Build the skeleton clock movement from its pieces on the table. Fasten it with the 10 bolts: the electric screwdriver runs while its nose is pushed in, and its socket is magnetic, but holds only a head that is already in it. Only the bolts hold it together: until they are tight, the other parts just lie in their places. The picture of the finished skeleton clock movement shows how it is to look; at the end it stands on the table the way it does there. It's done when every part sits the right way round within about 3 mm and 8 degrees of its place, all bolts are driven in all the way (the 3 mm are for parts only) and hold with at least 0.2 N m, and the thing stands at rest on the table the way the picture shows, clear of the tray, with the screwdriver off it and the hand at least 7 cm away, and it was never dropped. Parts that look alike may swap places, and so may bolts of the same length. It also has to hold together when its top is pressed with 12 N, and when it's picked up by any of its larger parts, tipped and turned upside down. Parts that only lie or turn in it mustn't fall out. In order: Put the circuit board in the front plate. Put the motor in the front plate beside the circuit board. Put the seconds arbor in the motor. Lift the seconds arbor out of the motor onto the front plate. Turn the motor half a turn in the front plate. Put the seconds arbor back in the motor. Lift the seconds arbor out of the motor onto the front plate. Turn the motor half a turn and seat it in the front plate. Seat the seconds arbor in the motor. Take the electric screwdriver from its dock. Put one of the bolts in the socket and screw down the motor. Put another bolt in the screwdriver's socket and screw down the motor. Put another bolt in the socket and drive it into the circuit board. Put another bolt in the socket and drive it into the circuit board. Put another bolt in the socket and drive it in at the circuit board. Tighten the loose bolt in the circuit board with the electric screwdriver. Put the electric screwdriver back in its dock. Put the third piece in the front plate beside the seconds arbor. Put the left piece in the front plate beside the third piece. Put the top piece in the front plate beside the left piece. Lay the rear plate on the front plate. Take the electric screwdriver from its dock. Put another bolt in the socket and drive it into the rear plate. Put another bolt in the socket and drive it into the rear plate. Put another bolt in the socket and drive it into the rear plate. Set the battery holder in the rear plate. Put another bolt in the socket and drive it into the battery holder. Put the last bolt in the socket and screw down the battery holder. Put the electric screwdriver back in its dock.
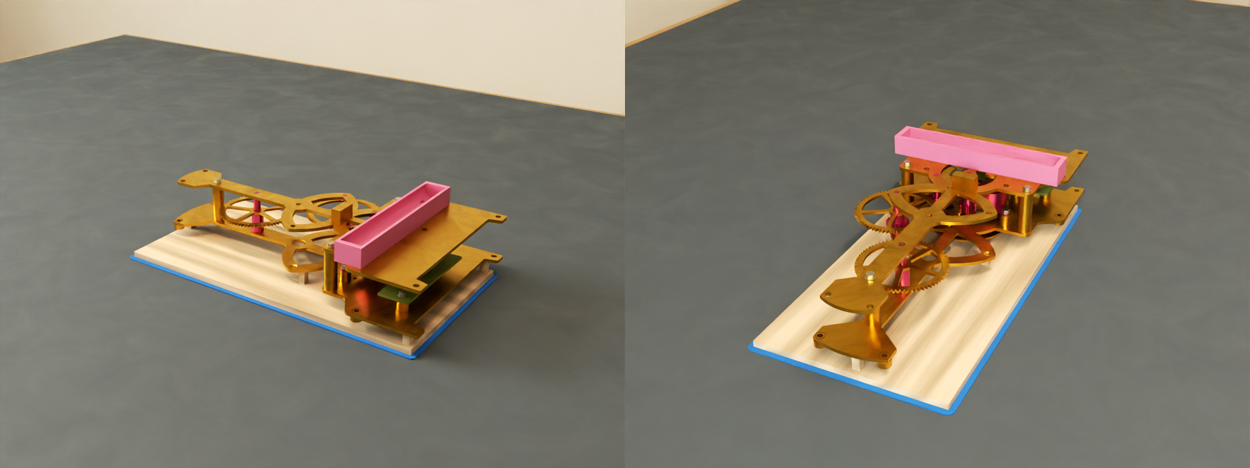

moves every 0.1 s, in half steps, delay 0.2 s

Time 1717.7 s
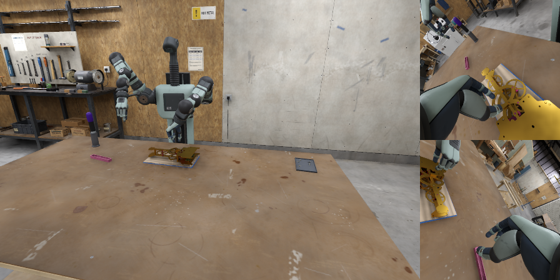C519 R379574553498600500519500402014t513521604i513558606m505537562r492534555e345503640 L455600531518598508596484479008t512475604i513446606m505464562r491466555e494534587

R447466518501486499500e437556508
R463476512501490501500e463536504
R475482509501494501500
R489490506e491512497
hold
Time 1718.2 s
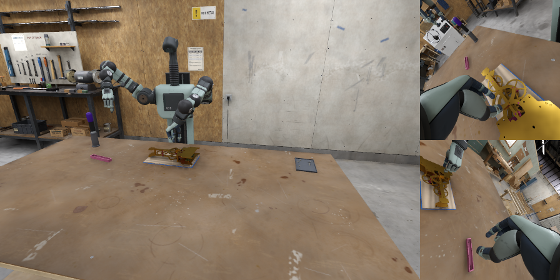C519 R363565557500600500532500405014t513521604i513558606m505537562r492534555e330515645 L455600531518598508596484479008t512475604i513446606m505464562r491466555e494534587

R500498503500500500500
R501498501
hold
hold
hold
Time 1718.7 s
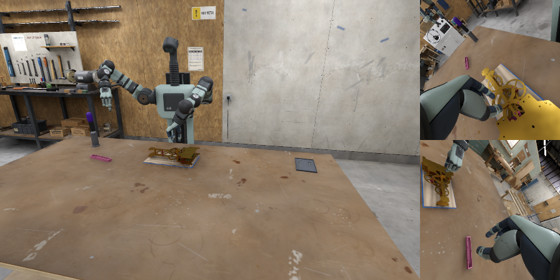C519 R363564558500600500532501405014t513521604i513558606m505537562r492534555e329516645 L455600531518598508596484479008t512475604i513446606m505464562r491466555e494534587

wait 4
B500500498
B500500488
B500500476
B500500472
B500500480
B499497492
